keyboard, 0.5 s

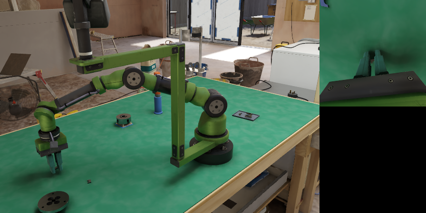R -389 571 877, 0 100 0, -78 0 -62, 15. Camera 596, -1 37 93, 100 3 0

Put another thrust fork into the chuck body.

> d43 r26 w85 k1 q19 l1 x15
